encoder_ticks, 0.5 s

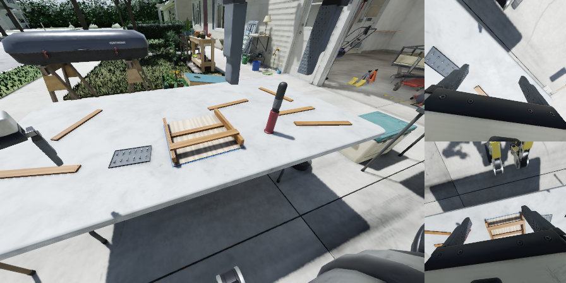R joints 132 45 -80 107 -46 115 -105, 292 -177 375, 0 0 -100, 0 100 0, 110. L joints 108 60 -94 105 -78 99 -104, 420 280 182, 0 0 -100, -50 87 0, 110. Torso joints 301. Base. Head -20 40. Camera 120 -29 424, 72 -26 -64, -34 -94 0
3555,2561,1133,3268,1527,3359,855,110,3273,2731,980,3246,1157,3171,863,110,301,0,0,2048,1824,2501

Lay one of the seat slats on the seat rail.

3547,2541,1136,3256,1520,3354,844,110,3275,2761,982,3262,1155,3178,867,110,301,0,0,2073,1822,2502
